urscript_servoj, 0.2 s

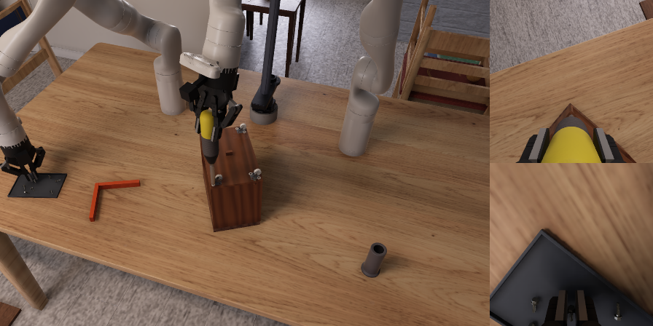R joints -16 49 20 88 -20 47 -79, 533 -576 36, 0 0 -100, -84 54 0, 6. L joints 15 25 -36 70 23 74 150, 520 19 376, 28 -11 -95, -34 -94 1, 37. Camera 1150 309 967, -67 -22 -71, -32 95 1
servoj([-0.2836, 0.8514, 0.3415, 1.5330, -0.3543, 0.8180, -1.3828]) # right
rq_move(236) # right
servoj([0.2620, 0.4301, -0.6289, 1.2188, 0.3999, 1.2940, 2.6139]) # left
rq_move(145) # left

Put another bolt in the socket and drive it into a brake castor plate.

servoj([-0.2805, 0.8428, 0.3239, 1.5624, -0.3422, 0.7921, -1.3376]) # right
rq_move(237) # right
servoj([0.2636, 0.4336, -0.6275, 1.2256, 0.4025, 1.2888, 2.6116]) # left
rq_move(179) # left
